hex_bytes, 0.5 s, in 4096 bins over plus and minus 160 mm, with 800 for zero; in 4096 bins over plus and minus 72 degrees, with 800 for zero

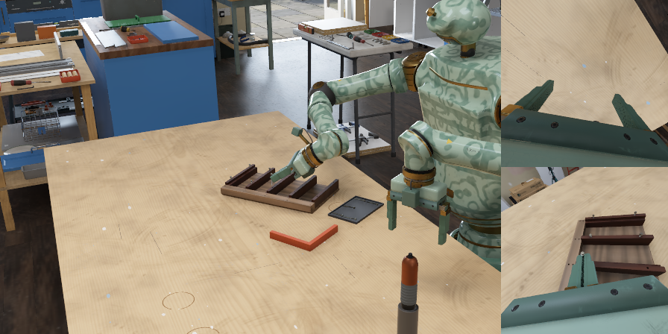R 31 766 1791, -80 55 23, 27 0 96, 2. L 329 696 1282, 0 100 0, 76 0 -65, 110. Base. Camera 1598, -2 38 93, 100 6 0

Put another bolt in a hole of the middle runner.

7DA804814800800800FF1800800800800800800000800800800
